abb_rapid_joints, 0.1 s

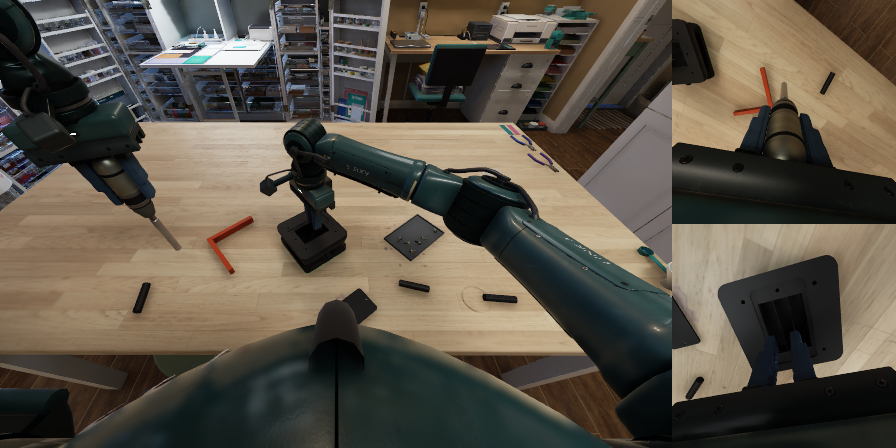R joints 73 0 -75 68 -112 97 -62, 494 54 861, 0 0 -100, 81 59 0, 16. L joints 99 69 -78 112 -79 107 -114, 391 319 1038, -1 -1 -100, -34 94 -1, 33. Torso joints 355. Base. Head 0 48. Camera 108 1 1281, 67 0 -74, 0 -100 0
T_ROB_R: MoveAbsJ [72.7,-0.2,-75.2,67.9,-112.0,96.6,-61.8], vmax, fine, tool0;
T_ROB_R: g_MoveTo 16.1;
T_ROB_L: MoveAbsJ [98.5,68.7,-77.8,112.4,-78.5,107.4,-114.3], vmax, fine, tool0;
T_ROB_L: g_MoveTo 32.7;
Set_torso [354.8];
Set_base [0.0,0.0,0.0];
Set_head [0.1,48.1];

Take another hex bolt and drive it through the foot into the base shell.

T_ROB_R: MoveAbsJ [72.7,6.1,-73.8,73.5,-111.1,98.2,-57.4], vmax, fine, tool0;
T_ROB_R: g_MoveTo 12.8;
T_ROB_L: MoveAbsJ [98.6,68.6,-77.7,112.3,-78.4,107.5,-114.2], vmax, fine, tool0;
T_ROB_L: g_MoveTo 0.0;
Set_base [0.1,0.0,0.0];
